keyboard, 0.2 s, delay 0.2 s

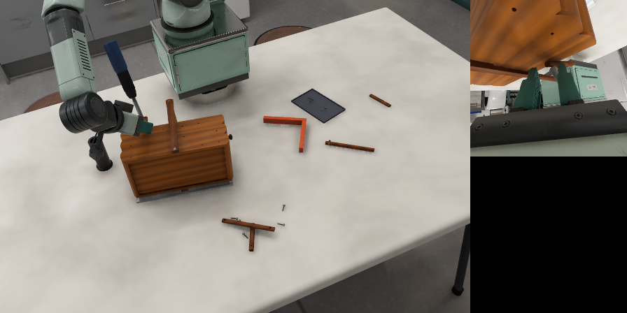R -295 733 864, 29 73 62, -91 0 42, 28. Camera 920, -5 70 71, 100 8 0

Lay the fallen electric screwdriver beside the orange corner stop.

> a2 w1 e7 x1
